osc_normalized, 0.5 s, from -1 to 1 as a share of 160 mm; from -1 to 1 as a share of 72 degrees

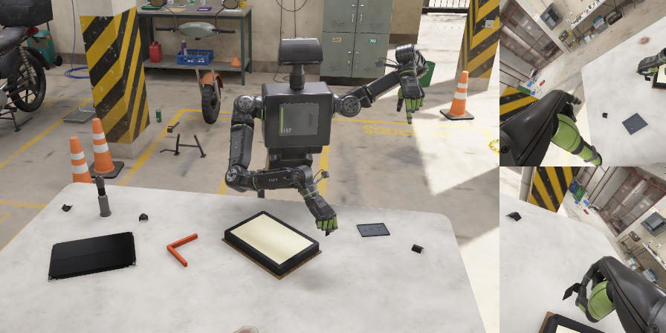R 551 39 120, 7 7 -99, 83 54 10, 0, tips 19 41 106, 19 53 108, 6 45 63, -10 43 56, -22 42 51. L 343 348 473, 0 0 -100, -100 0 0, 72, tips 15 12 123, 16 -105 124, 6 -43 75, -10 -40 66, -21 -39 60. Base. Camera 1951 -322 1147, -88 6 -47, 7 100 -1

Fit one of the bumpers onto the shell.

[0.012, 0.085, -0.245, -0.001, 0.002, 0.010, 1.00, 0.000, 0.000, 0.000, 0.000, 0.000, 0.000, 0.000, 0.000, 0.000, 0.000, 0.000, 0.000, 0.000, 0.000, 0.000, 0.000, 0.002, -0.001, 0.000, 0.000, 0.000, -0.49, 0.000, 0.000, 0.000, 0.000, 0.000, 0.000, 0.000, 0.000, 0.000, 0.000, 0.000, 0.000, 0.000, 0.000, 0.000, 0.000, 0.000, 0.000]
